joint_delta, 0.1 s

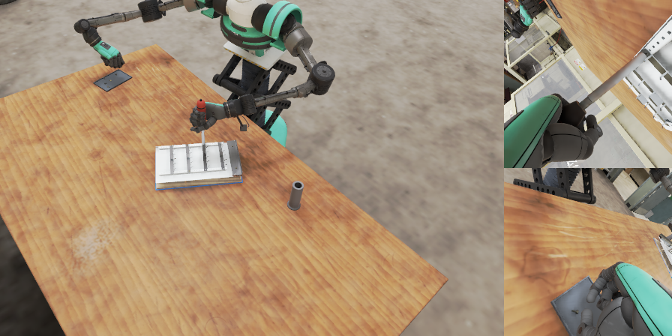R joints 75 47 -42 51 93 -113 -116, 545 -395 39, 4 2 -100, -46 89 0, 2, tips 17 34 106, 18 59 108, 6 43 74, -10 41 66, -21 39 60. L joints 66 67 -56 96 124 -16 -143, 695 265 165, 99 -1 -12, 3 99 16, 0, tips 35 -64 103, 20 -38 68, 6 -36 68, -10 -32 63, -22 -31 61. Torso joints 153. Base. Camera 1405 1048 1115, -55 -39 -74, -63 77 6

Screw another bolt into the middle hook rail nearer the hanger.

R501500500500500500501499t500500500i500500500m500500500r500500500l500500500 L487501513500511500483500t499499499i501492488m500490491r499491491l500491488 B500500500
